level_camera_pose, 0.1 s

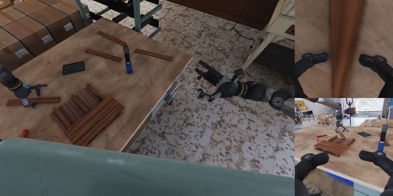R 204 427 325, -99 -1 16, 16 0 99, 48, tips 0 -33 129, 23 102 129, 0 32 130, -23 101 131. L -661 682 397, 0 100 1, 8 1 -100, 48, tips 0 34 129, 23 -102 129, 0 -32 130, -23 -103 129. Base. Camera 697, 0 86 52, 100 0 0
R551607331401499516516500599048t500500500i500500500m500500500r500500500 L335670349500600501508501400048t500500500i500500500m500500500r500500500 B500500500

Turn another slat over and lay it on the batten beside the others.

Rr500502498 L332670349500600501508501400048i500500499m500499500
